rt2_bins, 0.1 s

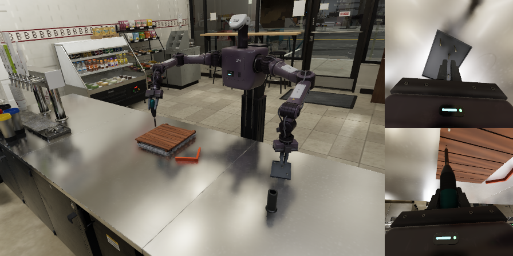R 656 -291 208, 50 28 -82, -50 87 0, 36. L 441 562 42, 0 0 -100, -72 69 0, 8. Base. Camera 1479 1051 751, -60 -68 -42, -73 68 -6

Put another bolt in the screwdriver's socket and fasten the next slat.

0 128 128 128 128 128 128 194 128 128 128 128 128 128 234 128 128 128
